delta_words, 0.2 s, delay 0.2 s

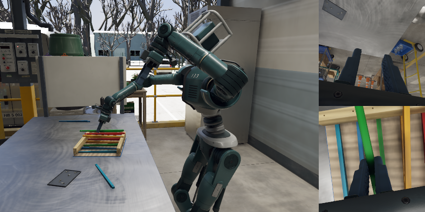R -394 501 1445, -40 92 -7, -14 2 99, 10. L -75 107 880, -50 86 -11, 22 0 -97, 34. Base. Camera 1387, 0 22 97, 100 -1 0

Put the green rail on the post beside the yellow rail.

R left 8 down 40 away 9 tipaway 1 cw 4 tipright 2 close 10 L right 0 B500500500
